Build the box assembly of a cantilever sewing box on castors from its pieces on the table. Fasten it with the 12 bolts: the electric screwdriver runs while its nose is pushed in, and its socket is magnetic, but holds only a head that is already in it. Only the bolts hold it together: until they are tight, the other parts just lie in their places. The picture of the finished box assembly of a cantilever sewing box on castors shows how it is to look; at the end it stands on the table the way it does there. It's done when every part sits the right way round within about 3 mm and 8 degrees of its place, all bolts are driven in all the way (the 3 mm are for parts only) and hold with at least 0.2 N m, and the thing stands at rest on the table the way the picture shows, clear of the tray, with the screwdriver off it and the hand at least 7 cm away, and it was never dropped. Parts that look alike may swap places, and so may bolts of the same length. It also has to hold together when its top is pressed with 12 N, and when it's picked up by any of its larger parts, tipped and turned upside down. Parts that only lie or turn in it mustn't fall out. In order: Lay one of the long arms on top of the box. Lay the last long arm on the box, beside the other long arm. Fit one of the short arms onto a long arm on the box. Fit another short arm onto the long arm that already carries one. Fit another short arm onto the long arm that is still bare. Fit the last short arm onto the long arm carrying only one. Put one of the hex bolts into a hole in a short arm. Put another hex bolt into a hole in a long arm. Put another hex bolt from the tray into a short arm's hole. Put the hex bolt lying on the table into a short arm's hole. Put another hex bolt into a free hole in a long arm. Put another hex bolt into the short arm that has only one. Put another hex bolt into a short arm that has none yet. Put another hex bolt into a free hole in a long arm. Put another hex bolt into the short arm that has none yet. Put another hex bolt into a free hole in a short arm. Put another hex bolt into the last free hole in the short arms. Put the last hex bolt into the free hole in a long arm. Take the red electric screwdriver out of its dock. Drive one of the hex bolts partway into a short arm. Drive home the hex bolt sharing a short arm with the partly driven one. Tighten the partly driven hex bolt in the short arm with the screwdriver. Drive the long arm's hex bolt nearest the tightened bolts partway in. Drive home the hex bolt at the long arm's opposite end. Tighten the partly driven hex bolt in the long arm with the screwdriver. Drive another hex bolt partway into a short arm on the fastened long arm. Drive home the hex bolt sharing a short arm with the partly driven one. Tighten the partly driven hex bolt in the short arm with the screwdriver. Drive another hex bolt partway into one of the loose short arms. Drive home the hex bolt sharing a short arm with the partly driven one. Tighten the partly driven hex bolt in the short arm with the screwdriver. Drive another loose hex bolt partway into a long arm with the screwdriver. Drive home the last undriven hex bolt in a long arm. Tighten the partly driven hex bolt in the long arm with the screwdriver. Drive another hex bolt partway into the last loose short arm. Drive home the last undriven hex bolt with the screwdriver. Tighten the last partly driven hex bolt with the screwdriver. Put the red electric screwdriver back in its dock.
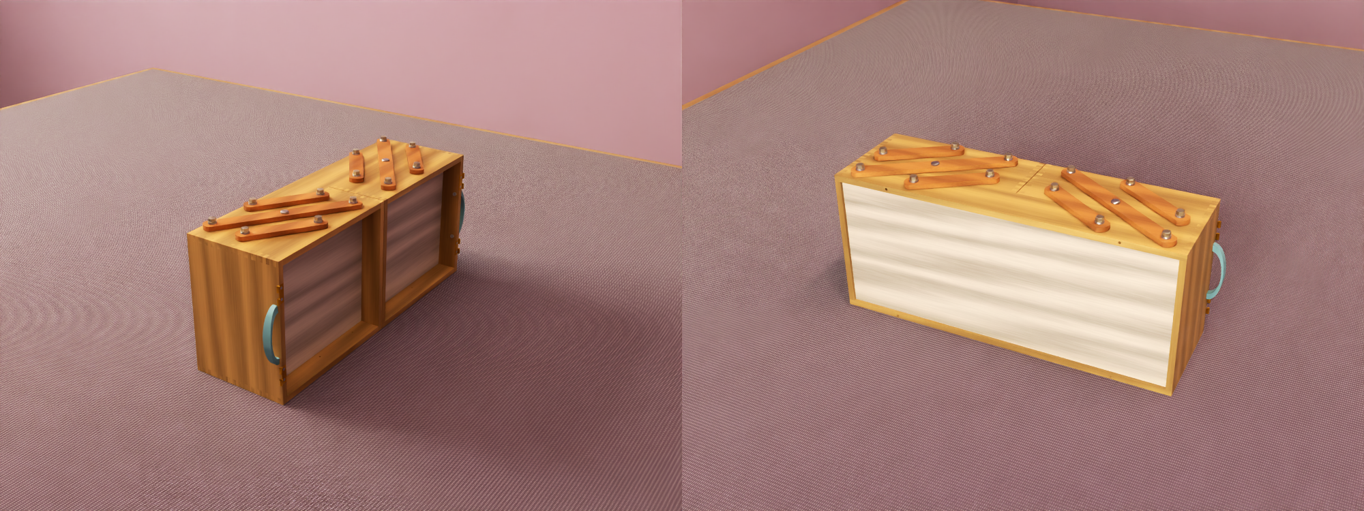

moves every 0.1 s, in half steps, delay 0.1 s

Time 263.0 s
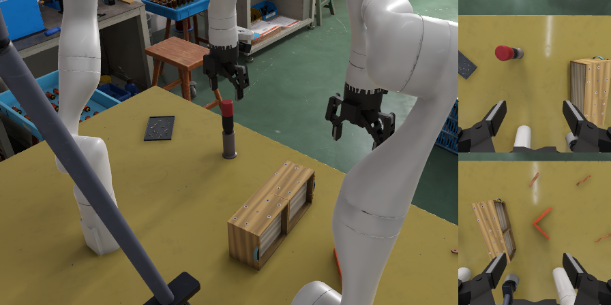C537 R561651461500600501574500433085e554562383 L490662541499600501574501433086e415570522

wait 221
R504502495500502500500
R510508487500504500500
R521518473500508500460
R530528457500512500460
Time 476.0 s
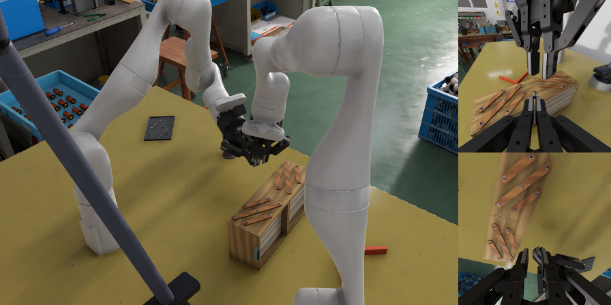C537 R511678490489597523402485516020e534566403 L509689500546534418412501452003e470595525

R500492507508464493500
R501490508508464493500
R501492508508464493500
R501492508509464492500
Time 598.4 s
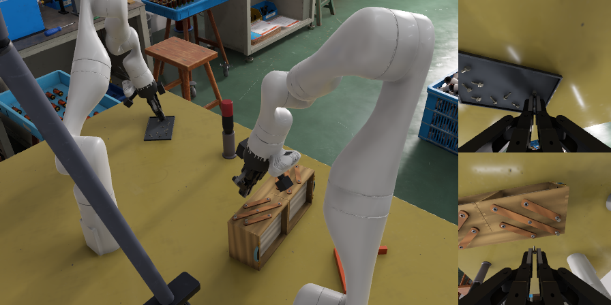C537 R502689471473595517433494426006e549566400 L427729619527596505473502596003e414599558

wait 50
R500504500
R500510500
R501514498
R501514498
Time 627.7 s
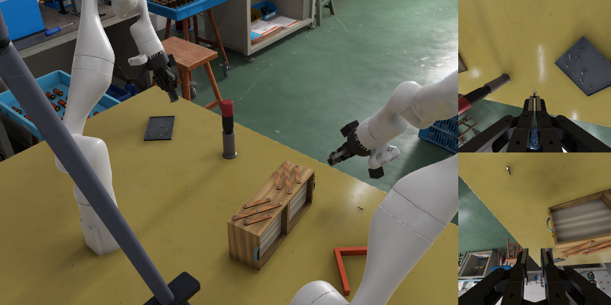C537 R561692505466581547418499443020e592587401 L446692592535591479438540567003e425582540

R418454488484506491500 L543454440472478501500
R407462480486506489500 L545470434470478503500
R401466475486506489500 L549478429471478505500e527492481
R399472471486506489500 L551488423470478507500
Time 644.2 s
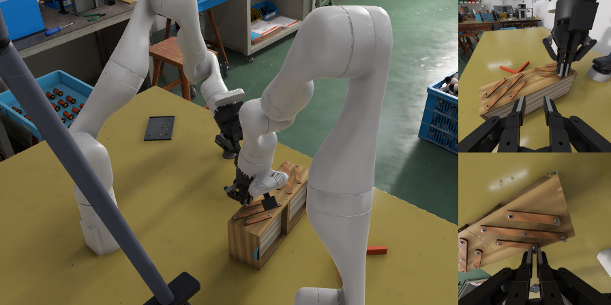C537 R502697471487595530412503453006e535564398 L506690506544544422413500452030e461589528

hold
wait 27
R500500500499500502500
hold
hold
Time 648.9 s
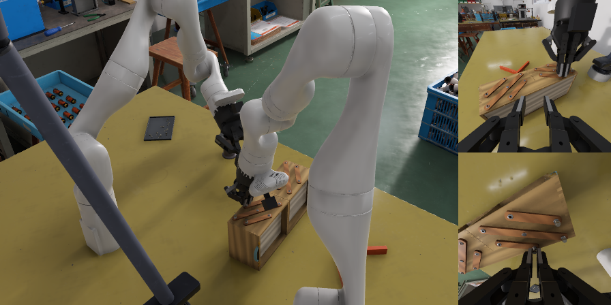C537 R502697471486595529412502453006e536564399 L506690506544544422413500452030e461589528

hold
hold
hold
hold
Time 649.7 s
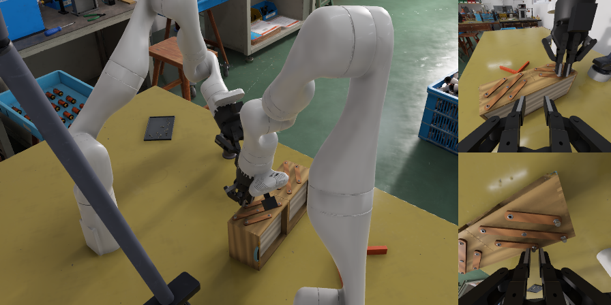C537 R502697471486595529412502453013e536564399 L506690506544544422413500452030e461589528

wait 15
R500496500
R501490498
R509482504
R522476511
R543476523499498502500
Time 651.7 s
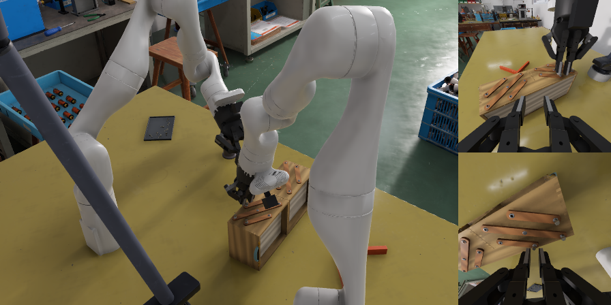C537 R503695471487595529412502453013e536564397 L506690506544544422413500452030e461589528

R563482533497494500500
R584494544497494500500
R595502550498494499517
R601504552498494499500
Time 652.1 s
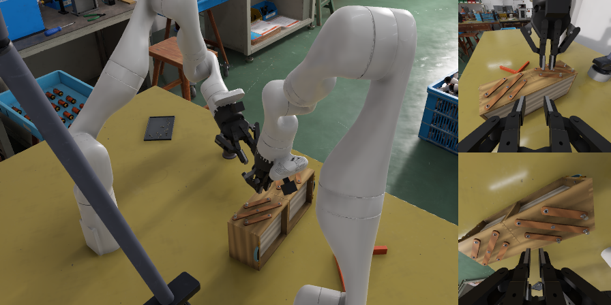C537 R515691477486595528413502451013e544564398 L506690506544544422413500452030e461589527

R597502551497492500500
R597502551497494500500
R598504550498494499500
R599512545498494499500
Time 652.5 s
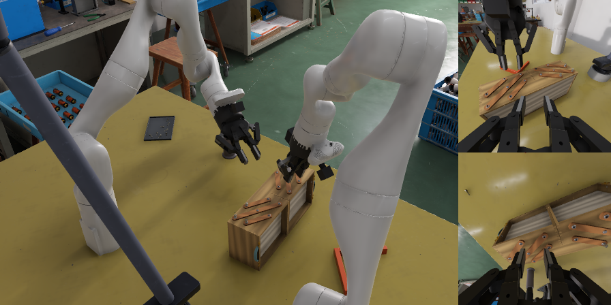C537 R536691488485595526416501446030e556570404 L506690506544544422413500452030e461589527

R596524538498494499500
R591542529498494499500
R587552521498494499500
R586564513498494499500
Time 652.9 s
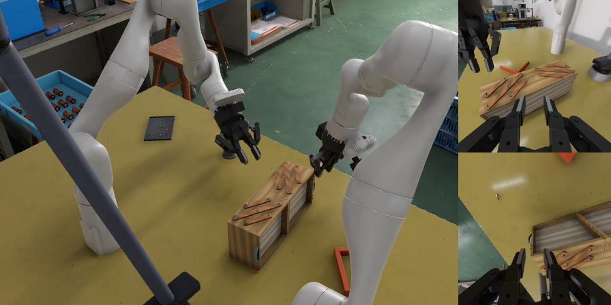C537 R555696497484596524418501442030e569577411 L506690506544544422413500452030e461589527

R586570513498494499500
R581576509498494499500
R574574506500494500500
R555564504
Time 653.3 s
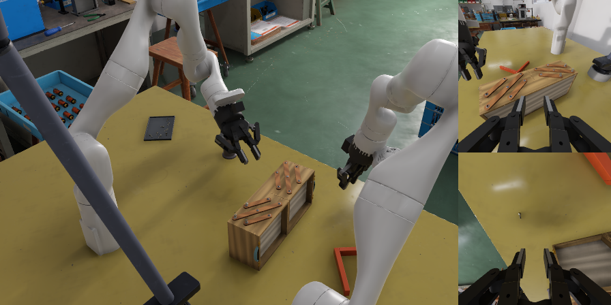C537 R573710499484596522421500439030e582589417 L506690506544544422413500452030e461589527

R539552505501498498500
R516538502
R506524502
R499510502
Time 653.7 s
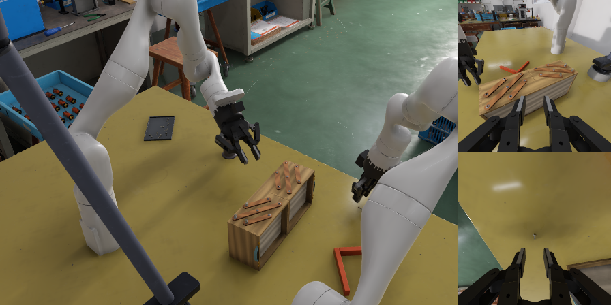C537 R582722500483596521423500437030e589598421 L506690506544544422413500452030e461589527

hold
hold
hold
R500500500
hold
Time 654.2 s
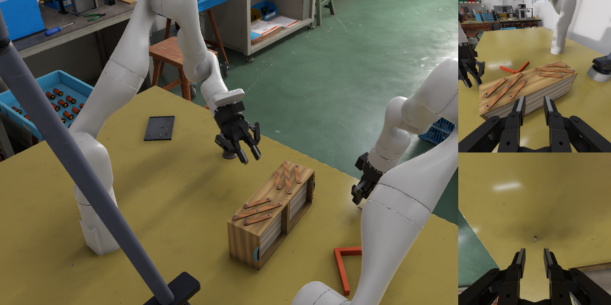C537 R582723500484596522422501437030e589598421 L506690506544544422413500452030e461589528

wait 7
R500500500500500500480
hold
hold
hold
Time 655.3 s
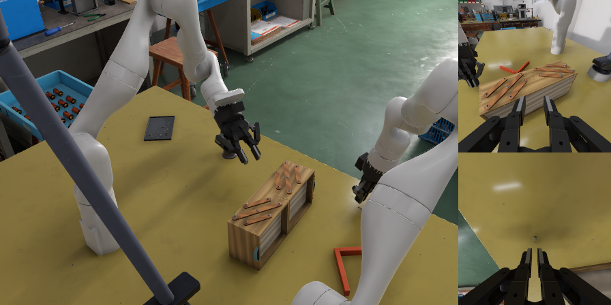C537 R582724500484596522422501437011e589598421 L506690506544544422413500452030e461589528

hold
R500504500
R499508502
R498516503
R496518505500502500500
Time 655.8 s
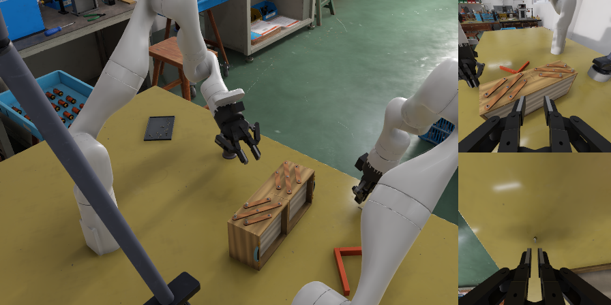C537 R582724500484596522422501437010e589599422 L506690506544544422413500452030e461589528

R498520503
R499518502
R497514500
R499510502
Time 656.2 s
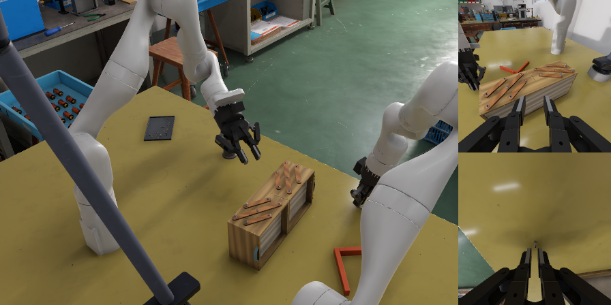C537 R581728501484596522422501438010e590601424 L506690506544544422413500452030e461589527

R499506502
R498506499
hold
hold
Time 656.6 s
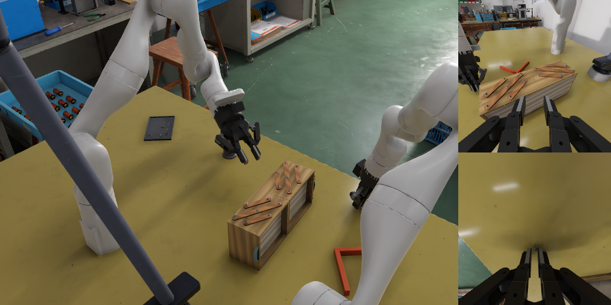C537 R581730501484596522422501438010e590602424 L506690506544544422413500452030e461589528

hold
R498502499499500502497
hold
hold
hold
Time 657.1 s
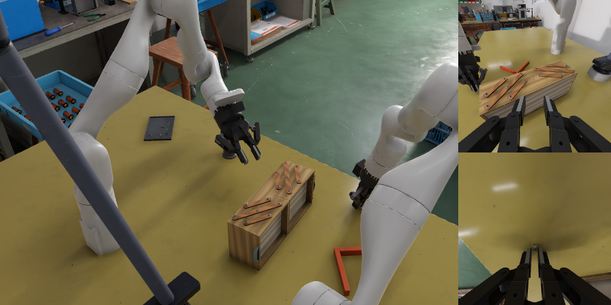C537 R581730501483596521422500438007e590602424 L506690506544544422413500452030e461589528

hold
hold
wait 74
R500496500 L501500498501502498500
R500488500 L504498495505504496490
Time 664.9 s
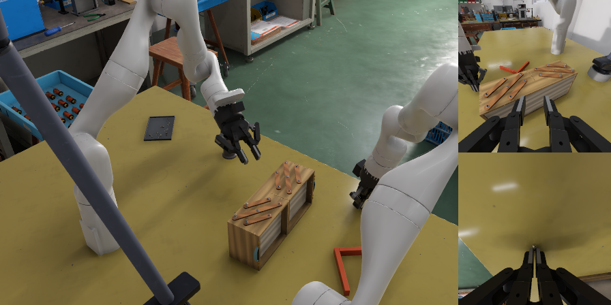C537 R581730501483596521422500438003e590602424 L506690506544544422412500452030e461589528

R497476500500502500500 L507496490510506490500
R496468499500506503500 L510494487518510483500
R492468494498512506500 L511496486522512481500
R493470490497518510500 L513492483523512480500
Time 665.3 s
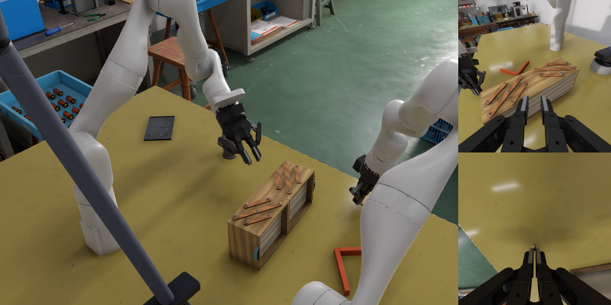C537 R580725500483596522420499440003e589599423 L508689504543547423410512457020e460587525

R488474489496526515500 L516494482524514478500
R487480485495530519500 L519492482527516478500
R482484484495530519500 L518492483527516478500
R485484483495530519500 L517492481527518478500
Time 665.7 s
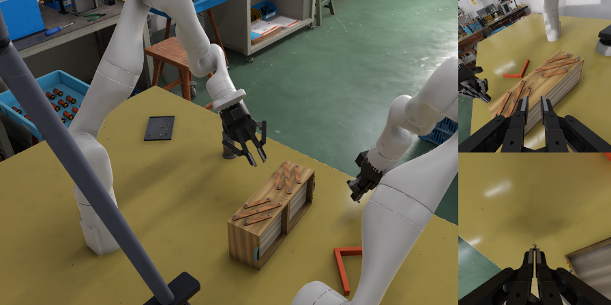C537 R578720497476594523411488456003e589596419 L511688500543554428410533471020e458581518

R485482486494530518500 L516494482529518479500
R485484483493530520500 L519492479529520479500e487474455
R484484485491530521500 L516490482529520479500
R485484483491532521500 L516492482526520479500
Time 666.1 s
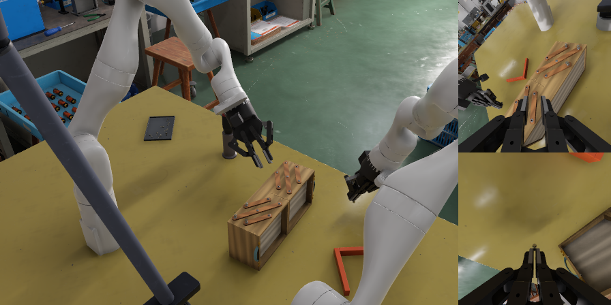C537 R575717494469592525406474478003e591594415 L515686496542561433414551492020e455576510

R481486485491530521500 L517492481526520479500
R487486485493528520500 L517492481526520482500
R485486483490528520500 L517490481526522482500
R485484483489528522500 L515492484525520484500
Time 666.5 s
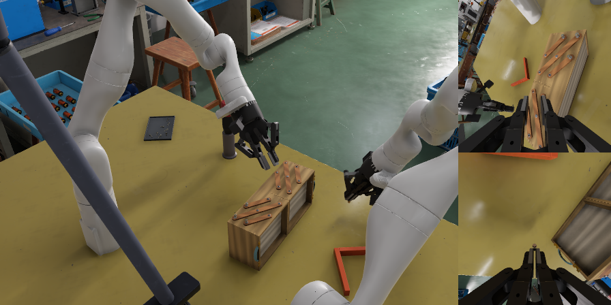C537 R571714491461588527408460500003e592593411 L518684491542567439423562515020e451571503

R485484483489528522500 L518490483525520484500
R486486482489528522500 L518492483527522485500
R483486482487528520500 L517492481527524485500
R485488483487526520500 L516492482527524485500
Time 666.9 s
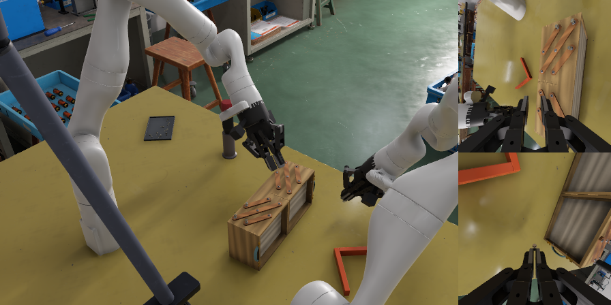C537 R568711487454584528418448523003e593591407 L522683488540573445434565539020e448568497

R484484485486526522500 L518490483527526485500
R486484482486526522500 L519492482527526485500
R485484483486526522500 L517492481525526487500
R484486485483526522500 L517492478527526488500
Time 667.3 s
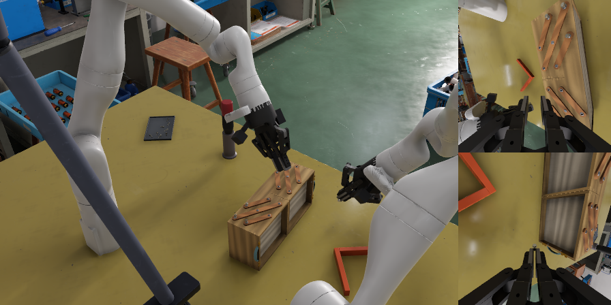C537 R565707483447580529433440543003e594590405 L525681483539579452451562562020e445566491

R482486484483526522500 L517490481526526489500
R485484483484524521500 L517488481524526488500
R488484483483522522500 L517492485524526491500
R484484485483522522500 L517492481524528491500
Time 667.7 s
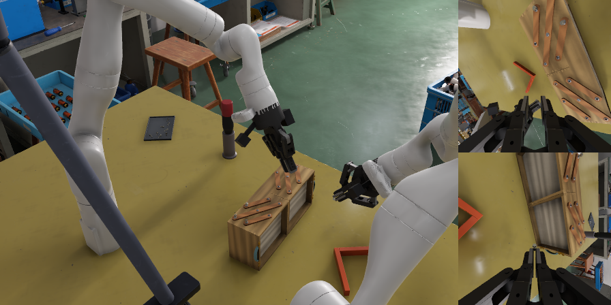C537 R561704480441574530452437561003e594589402 L528679479537584459469552580020e443564487

R482484484480524523500 L517490481524528491500
R482484484480524523500 L516492479524528491500
R487484485480522523500 L517492481525530494500
R487486485480520523500 L517494481525530494500
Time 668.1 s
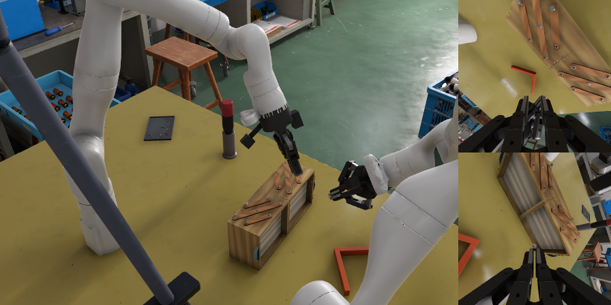C537 R558701476434569531475441576003e594588401 L532678475535588467490538592020e442564483

R484484485480520523500 L517494481525530494500
R485484483480520523500 L517492481525530494500
R485484483477520523500 L518490483524530495500
R486484482477520523500 L518492483524530498500
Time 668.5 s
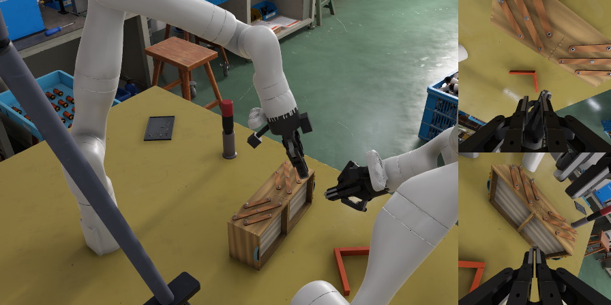C537 R555698473428562532496450587003e595588399 L536676471533591476513521597020e443564479

R483484482477520523500 L518496483521528499500
R487486485479518521500 L518498483520526497500e514504478
R485486486479516521500 L514506488517520498500
R485486483477516523500 L513514487511516498500
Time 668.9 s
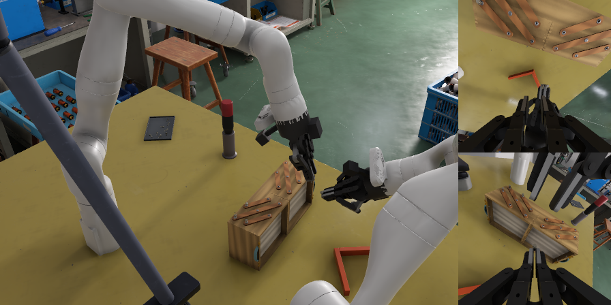C537 R552694470424556533515466593003e595588399 L539675468530594483533506594020e445564476

R483486482475516523500 L509518492507508500500
R485484483475516523500 L506518495503504500500
R487484485476514522500 L505510496
R488486486481512518500 L502506501
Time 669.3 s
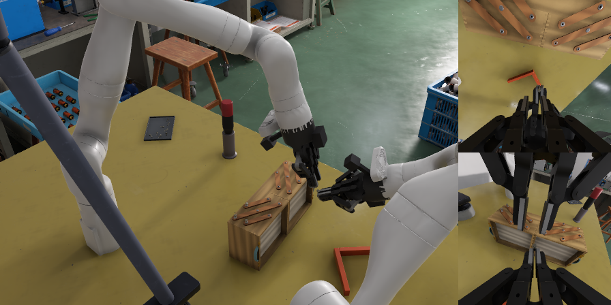C537 R548691466419548533531487594003e595588398 L541679466529595486538502592020e448566474

R490490490486510515500
R492494494490506510500
hold
R498500499498500503500
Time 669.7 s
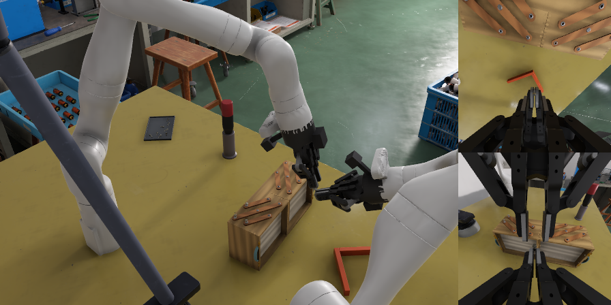C537 R547689464417544534537499593003e595588398 L541679466529595486538502592020e449566474

hold
R500500500500500500500
hold
hold
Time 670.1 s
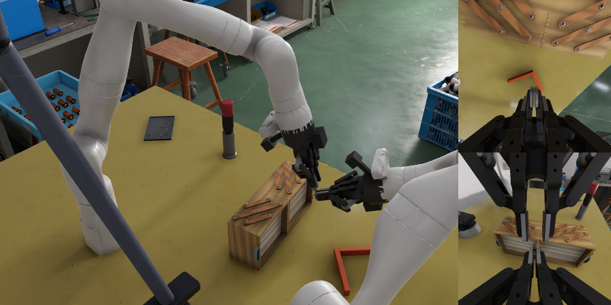C537 R546689464416544533537500593003e596588398 L541679466529595486538502592020e449566474

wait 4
L500502500
L501506498500500500493
L502512497
L505514496
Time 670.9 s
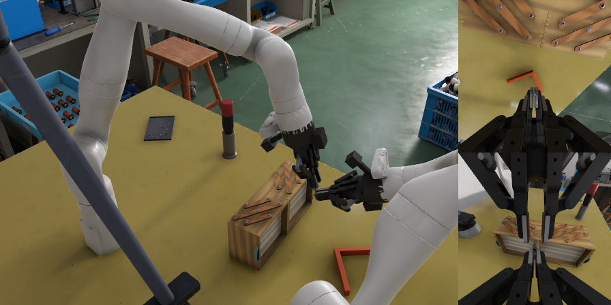C537 R546689464416544533537500593003e595588398 L541680466529595486538502592012e449566474

L505514496
L505514496
L504512498
L503508500
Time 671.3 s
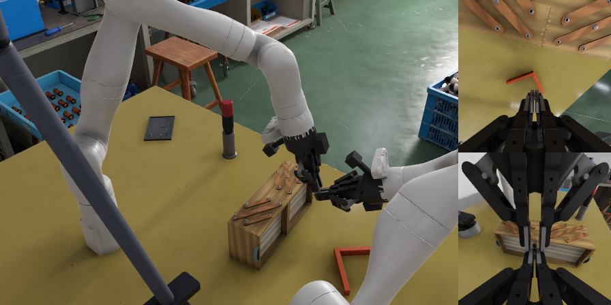C537 R546689464416544533537500593003e595588398 L542683466529595486538502592013e451567474

hold
L500502500
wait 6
L500500500500500500497
L500500500500500500506
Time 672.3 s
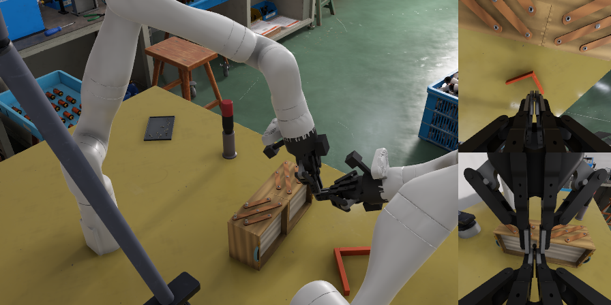C537 R546689464416544533537500593003e596588398 L542684466529595486538502592013e452567474

L500502500500500500490
L500502500500500500495
hold
hold
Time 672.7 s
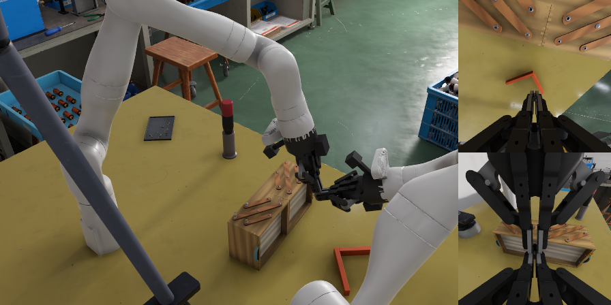C537 R546689464417544533537500593003e596588398 L542684466529595486538502592006e452567474

L500500500500500500497
L500500500500500500505
hold
hold
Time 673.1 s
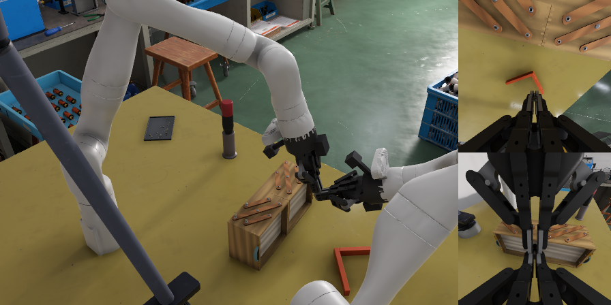C537 R546689464417544533537500593003e595588398 L542684466529595486538502592006e452567474

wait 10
R500500500500500500524
hold
hold
hold
hold
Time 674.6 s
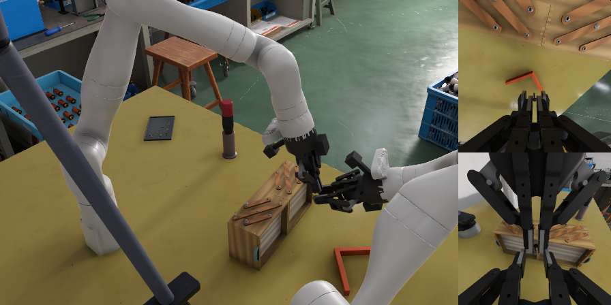C537 R546689464416544534537500593030e596588398 L542684466529595486538502592006e452567474

hold
hold
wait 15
L496500502
R503500500 L489498502
